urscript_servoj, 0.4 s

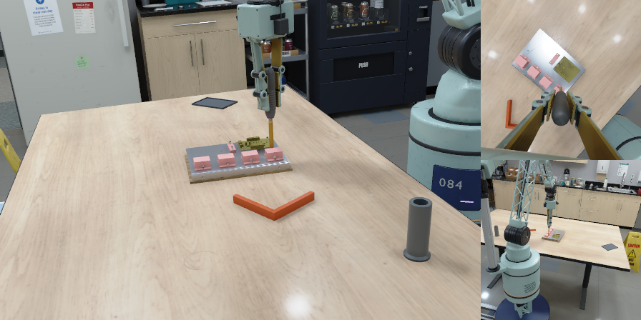R joints 61 16 130 0 34 -129, 280 -459 178, 0 0 -100, -93 37 0, 31. Torso joints 5. Base. Camera 1488 57 550, -83 -42 -38, -43 90 -6
servoj([1.0677, 0.2879, 2.2662, -0.0067, 0.5947, -2.2544])
rq_move(210)
set_torso([0.005])
set_base([0.000, 0.000, 0.0000])

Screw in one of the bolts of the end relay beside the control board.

servoj([1.0735, 0.2973, 2.2680, 0.0081, 0.5891, -2.2723])
rq_move(254)
set_base([0.000, 0.000, 0.0001])
